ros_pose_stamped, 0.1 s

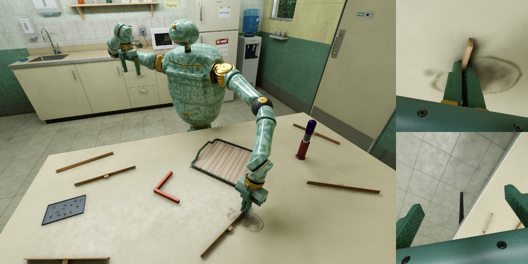R 323 -255 381, -1 0 -100, 0 100 0, 110. L 547 600 18, 24 -5 -97, 20 98 0, 4. Base. Camera 1011 733 692, -67 -50 -55, -58 81 -3
right_pose: {position: {x: 0.3227, y: -0.2552, z: 0.3806}, orientation: {x: -0.001, y: -1.000, z: 0.000, w: 0.003}}
right_gripper: {position: 0.1100}
left_pose: {position: {x: 0.5467, y: 0.5996, z: 0.0177}, orientation: {x: 0.099, y: 0.987, z: -0.012, w: 0.123}}
left_gripper: {position: 0.0035}
base: {forward: 0.0000, left: 0.0000, turn_left: 0.000}

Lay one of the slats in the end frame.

right_pose: {position: {x: 0.3233, y: -0.2551, z: 0.3812}, orientation: {x: -0.001, y: -1.000, z: 0.000, w: 0.002}}
right_gripper: {position: 0.0700}
left_pose: {position: {x: 0.5462, y: 0.5993, z: 0.0281}, orientation: {x: 0.099, y: 0.987, z: -0.012, w: 0.124}}
left_gripper: {position: 0.0042}
